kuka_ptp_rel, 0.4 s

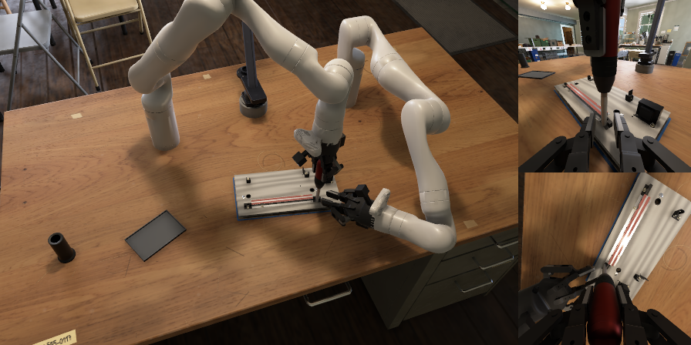R joints 34 41 -15 75 10 65 -125, 465 47 166, 0 1 -100, -97 -26 0, 32. L joints 2 89 -16 35 -36 115 135, 499 77 61, -78 -58 -23, -60 80 1, 26. Camera 1155 -357 1109, -60 20 -77, 31 95 0

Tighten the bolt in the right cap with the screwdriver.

R: PTP_REL {A1 0.03, A2 0.12, A3 0.05, A4 0.09, A5 0.01, A6 -0.21, A7 -0.02}
R: GRIP(0.0)
